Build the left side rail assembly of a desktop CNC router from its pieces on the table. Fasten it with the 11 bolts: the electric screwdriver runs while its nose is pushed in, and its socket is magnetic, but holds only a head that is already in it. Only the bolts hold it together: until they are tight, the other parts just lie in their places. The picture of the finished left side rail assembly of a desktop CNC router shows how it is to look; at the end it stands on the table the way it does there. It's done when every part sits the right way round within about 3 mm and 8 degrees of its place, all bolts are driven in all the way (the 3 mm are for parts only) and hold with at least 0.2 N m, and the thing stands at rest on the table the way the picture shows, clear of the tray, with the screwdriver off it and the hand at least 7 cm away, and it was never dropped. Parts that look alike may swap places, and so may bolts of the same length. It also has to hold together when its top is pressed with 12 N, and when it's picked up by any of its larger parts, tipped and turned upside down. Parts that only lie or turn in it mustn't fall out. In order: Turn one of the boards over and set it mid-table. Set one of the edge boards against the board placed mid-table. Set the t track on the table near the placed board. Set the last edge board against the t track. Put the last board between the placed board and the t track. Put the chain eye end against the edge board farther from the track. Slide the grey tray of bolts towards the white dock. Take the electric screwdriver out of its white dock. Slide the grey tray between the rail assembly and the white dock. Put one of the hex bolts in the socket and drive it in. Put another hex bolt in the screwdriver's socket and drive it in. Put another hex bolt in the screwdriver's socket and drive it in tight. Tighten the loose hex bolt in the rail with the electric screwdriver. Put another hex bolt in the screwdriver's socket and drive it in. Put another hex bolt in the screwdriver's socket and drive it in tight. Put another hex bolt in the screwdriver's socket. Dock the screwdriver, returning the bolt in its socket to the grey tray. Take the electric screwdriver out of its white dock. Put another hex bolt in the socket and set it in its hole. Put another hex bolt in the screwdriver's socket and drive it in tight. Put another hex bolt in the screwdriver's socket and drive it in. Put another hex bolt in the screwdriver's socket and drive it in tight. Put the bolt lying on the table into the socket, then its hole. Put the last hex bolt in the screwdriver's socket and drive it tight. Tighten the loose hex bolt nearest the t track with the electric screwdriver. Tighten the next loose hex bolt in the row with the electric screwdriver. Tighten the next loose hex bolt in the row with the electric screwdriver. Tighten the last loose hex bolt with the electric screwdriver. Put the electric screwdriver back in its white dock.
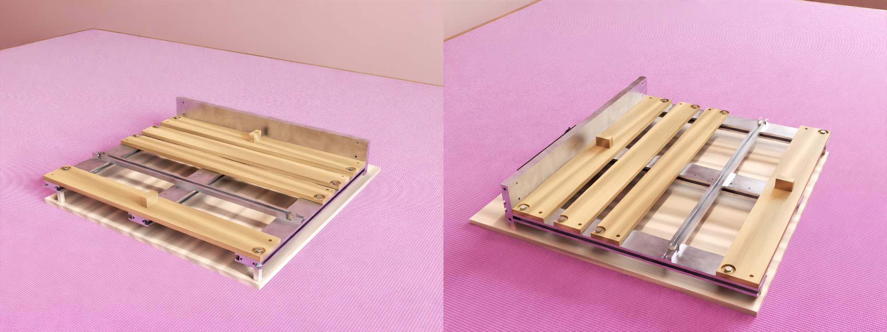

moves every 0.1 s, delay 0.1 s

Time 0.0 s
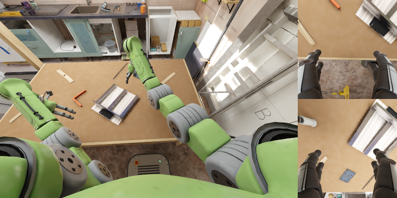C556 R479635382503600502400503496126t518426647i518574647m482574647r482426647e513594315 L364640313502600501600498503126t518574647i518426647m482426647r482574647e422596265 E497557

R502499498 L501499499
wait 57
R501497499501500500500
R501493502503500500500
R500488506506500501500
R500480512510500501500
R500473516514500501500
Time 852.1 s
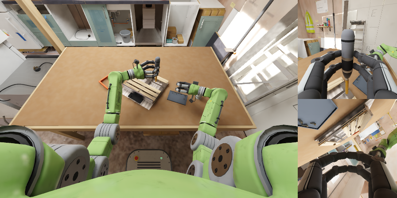C558 R548637366418520553444453431000t518494630i518505630m482507630r482494630e561623267 L511610379593500536536501407023t518520645i518481645m482481646r482520646e450624279 E500558

R505488498541497500500 L538468511501490500500
R503491499530499500500 L539470506500490500500
R502494500519500500500 L537472499500490500500
R500497499509500500500 L535476486500491500500
L533479473500491500500
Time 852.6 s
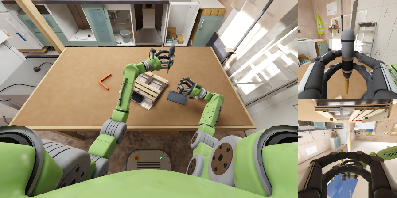C558 R550630366415490552447499415000t518494630i518505630m482507630r482494630e563627268 L531595382586501551551501414023t518520645i518481645m482481646r482520646e458619281 E500558

L531480465501491500500
L529482464501491499500
L524488469500493499500
L519495475500495500500
L512501483500497500500
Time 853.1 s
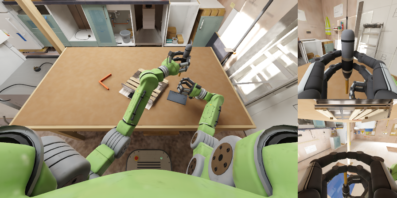C557 R550630366415490552447500415000t518494630i518505630m482507630r482494630e563628269 L546587367577501564564501423023t518520645i518481645m482481646r482520646e463618269 E500558

R499499500 L506502490
hold
L499500498501500500500
hold
L499499499
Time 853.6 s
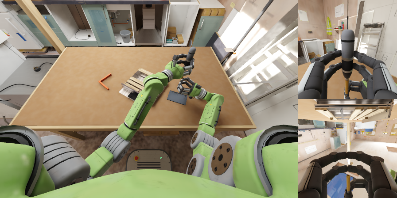C558 R550630366415490552447499415000t518494630i518505630m482507630r482494630e563628269 L549589363576501565565501424023t518520645i518481645m482481646r482520646e464618265 E500558

hold
hold
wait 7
L499498499500499500500
hold
L499499498
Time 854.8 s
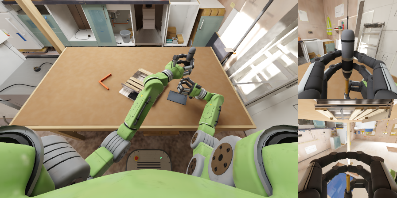C558 R550630366415490552447499415000t518494630i518505630m482507630r482494630e563628269 L549588363575501566566501425023t518520645i518481645m482481646r482520646e464618265 E500558

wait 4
Lr499457475
Li499543474r499457475
Li499543474m499543473r499457475
Li499543474m499543473r499457475
Li499543474m499543473r499457475
Li499543474m499543473r499457475
L498501499i499543474m499543473r499457475
L498504499i499543474m499543473r499457475
L498506499i499543474m499543473r499457475
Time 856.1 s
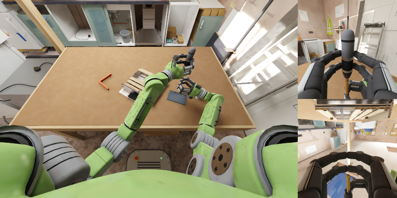C558 R550630366415490552447499415000t518494630i518505630m482507630r482494630e563628269 L549589363575501566566501425023t518520645i518481645m482481646r482520646e463618265 E500558

L499505498i499543474m499543473r499457475
L499504498i499543474m499543473r499457475
L499503498i499543474m499543473r499457475
L499505499i499543474m499543473r499457475
L499507499i499543474m499543473r499457475
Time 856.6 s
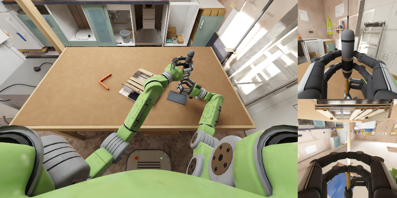C558 R550630366415490552447499415000t518494630i518505630m482507630r482494630e563628269 L549592363575501566566501425023t518520645i518481645m482481646r482520646e463620264 E500558

L499507499i499543474m499543473r499457475
L499508498i499543474m499543473r499457475
R499498499501500500500 Li499543474m499543473r499457475
R499497499 L499504499i499543474m499543473r499457475
Li499543474m499543473r499457475
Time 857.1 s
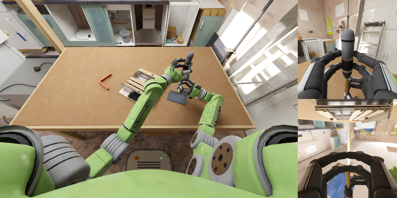C558 R550631366415490552447499415000t518494630i518505630m482507630r482493630e563628269 L549595363575500566566501425023t518520645i518481645m482481646r482520646e462621263 E500558

Li499543474m499543473r499457475
L498503499i499543474m499543473r499457475
Li499543474m499543473r499457475
Li499543474m499543473r499457475
Li499543474m499543473r499457475
L500504499i499543474m499543473r499457475
L501504499i499543474m499543473r499457475
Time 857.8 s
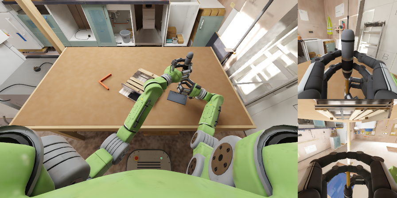C558 R550631366415489552447500415000t518494630i518505630m482507630r482493630e563628269 L548595363575500566566501425023t518520645i518481645m482481645r482520646e462621263 E500558

Li499543474m499543473r499457475
L500504499i499543474m499543473r499457475
L499503499i499543474m499543473r499457475
L499501499i499543474m499543473r499457475
L499499499i499543474m499543473r499457475
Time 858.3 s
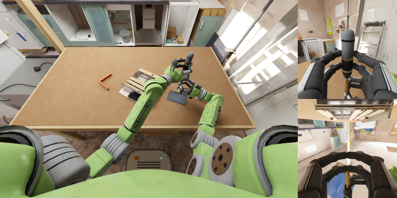C558 R550631366415489552447500415000t518494630i518505630m482507630r482493630e563628269 L549595363575500566566501425023t518520645i518481645m482481646r482520646e462621264 E500558

L499498499i499543474m499543473r499457475
L499498499i499543474m499543473r499457475
Li499543474m499543473r499457475
Li499543474m499543473r499457475
Li499543474m499543473r499457475
Li499543474m499543473r499457475
Li499543474m499543473r499457475
Rt500506496i500490493m500490494r500510494 Li499543474m499543473r499457475
Rt500505497i500492495m500492495r500508495 Li499543474m499543473r499457475
Rt500504498i500493496m500493496r500507496 Li499543474m499543473r499457475
R499500499t500503498i500494497m500494497r500506497 Lt501470485i499543474m499543473r499457475
R499502499i500495497m500495497r500505497 Li499543474m499543473r499457475
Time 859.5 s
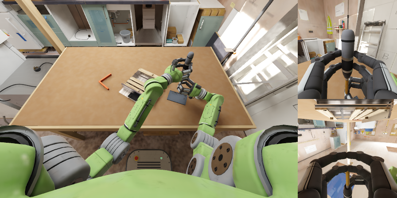C558 R550631366415489552447500415000t518494630i518505630m482507630r482493630e563628269 L549595363575501566566501425023t518520645i518481645m482481646r482520646e463620264 E500558

R500506499t500502498 Li499543474m499543473r499457475
R500510499t500502499i500496498m500496498r500504498 Li499543474m499543473r499457475
R499513499 Li499543474m499543473r499457475
R499514499t500503499 Li499543474m499543473r499457475
R499510499 Li499543474m499543473r499457475
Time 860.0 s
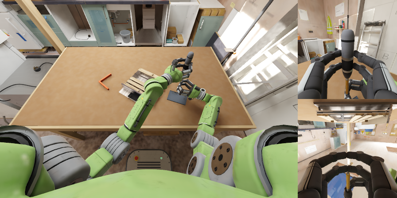C558 R550636366415489552447500415000t518493630i518505630m482506630r482494629e563628269 L549595363575501566566501425023t519520645i518481645m482481646r482520646e463620264 E500558

Li499543474m499543473r499457475
Li499543474m499543473r499457475
Li499543474m499543473r499457475
Li499543474m499543473r499457475
Li499543474m499543473r499457475
Li499543474m499543473r499457475
Li499543474m499543473r499457475
Li499543474m499543473r499457475
Li499543474m499543473r499457475
Li499543474m499543473r499457475
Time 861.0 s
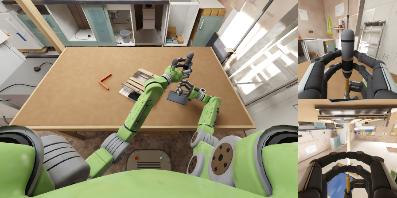C558 R550637366415490552447500415000t518493630i518505631m482506630r482494630e564629270 L549595363575501566566501425023t519520645i518481645m482481646r482520646e463620264 E500558

Li499543474m499543473r499457475
Li499543474m499543473r499457475
Li499543474m499543473r499457475
Li499543474m499543473r499457475
Li499543474m499543473r499457475
Li499543474m499543473r499457475
Li499543474m499543473r499457475
Li499543474m499543473r499457475
Li499543474m499543473r499457475
Li499543474m499543473r499457475
Li499543474m499543473r499457475
Li499543474m499543473r499457475
Li499543474m499543473r499457475
Li499543474m499543473r499457475
Li499543474m499543473
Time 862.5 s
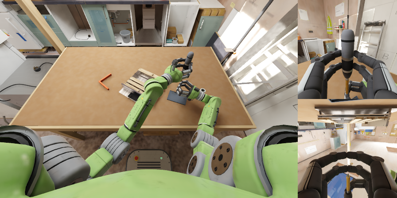C558 R550637366415490552447500415000t518493630i518505631m482506630r482494630e564629270 L549595363575501566566501425023t519520645i518481645m482481646r482520646e463620264 E500558

Li499543474m499543473
Li499543474m499543473
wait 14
R500499498 L497499499
R503499497 L491500501
R507500495500500499500 L481503504
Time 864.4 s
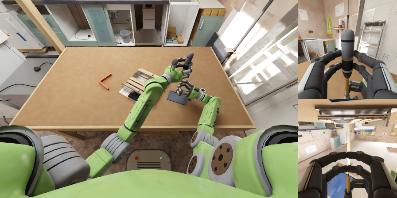C558 R550637366415490552447500415000t518493630i518505631m482506630r482494630e564629270 L549595363575501566566501425023t519520645i518481645m482481646r482520646e462620264 E500558

R512501492500500498500 L468506507
R512503492499499494500t500502499i500497498m500498499r500502499 L459508509500501500500
R507504494498497487500t500495500i500505499m500505500r500495500 L453509511
R501506497497495481500t500486501i500515500m500515501r500485501 L451510511
R496508500496494477500t500483501i500519500m500519501r500481501 L450510511
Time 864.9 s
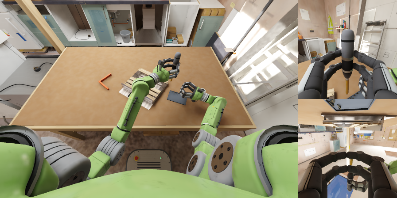C558 R555639363414499551449504414000t518492630i518506630m482506629r482494629e566628270 L531599368576501565565501424023t519520645i518481645m482481646r482520646e457624262 E500558

R492509503495492474500 L450508511501501499500
R491509504495491472500t500494500 L450509511
R492509504495490472500 L451510512
R491510504494490473500 L451510514
R490511504494489473500t500500499 L450510516
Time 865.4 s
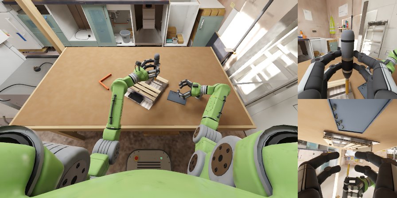C558 R552646364418544536468516407033t518475631i518525630m482525630r482476630e566623276 L505604374577500564564501423023t519520645i518481645m482481646r482520646e451627262 E500558

R490510504494488473500 L450511515
R489510504493487474500 L450512515500501500500
R489510505493487475500 L451512515
R489510505493487475500 L451511515
R490510504492486476500 L451510514
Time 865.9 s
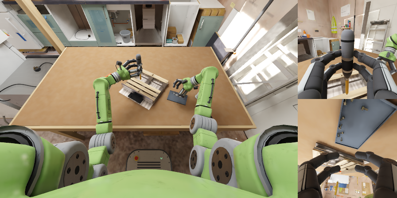C558 R547654366443581512497513401034t518475630i518525630m482525630r482475630e561617287 L479611383578499563563502422023t519520645i518481645m482481646r482520646e445627269 E500558

R491511504491487478500 L451509513501500501500
R493512503493489482500 L454508512
R495511502495492487500 L460510510500500500500
R497508500497495493500 L470514507
R499505499499498497500 L481517504
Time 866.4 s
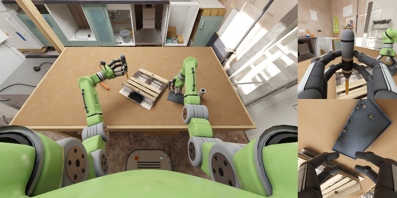C558 R544662368475596490521495402034t518475630i518525630m482525630r482475630e553611298 L454617390578499563563503422023t519520645i518481645m482481646r482520646e436624279 E500558

R500502498 L491517500
L497515498
L500511498t499470485
L500506499
hold
